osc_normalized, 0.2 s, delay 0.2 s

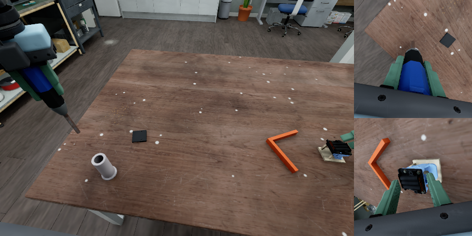R 566 -503 837, 0 56 -83, 0 -83 -56, 47. L 441 330 1047, 0 0 -100, 58 -81 0, 33. Base. Head 8 48. Camera 206 11 1267, 66 9 -74, 14 -99 0

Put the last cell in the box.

[0.004, 0.017, -0.041, 0.000, 0.000, 0.000, 0.15, 0.000, 0.000, 0.000, 0.000, 0.000, 0.000, 1.00, 0.000, 0.000, 0.000, 0.000, 0.000]
